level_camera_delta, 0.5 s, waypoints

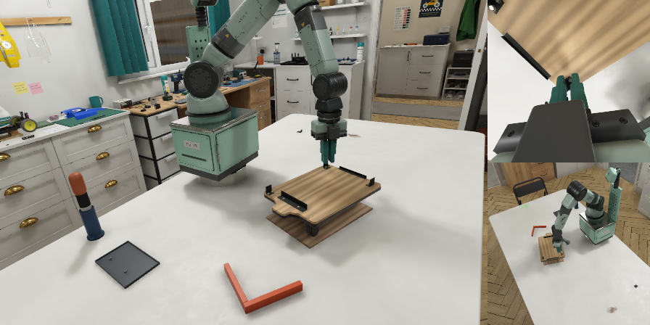R 233 389 850, 1 100 -1, -99 0 -13, 11. Camera 517, -3 41 91, 100 8 0

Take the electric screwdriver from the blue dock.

R344469407500528500559
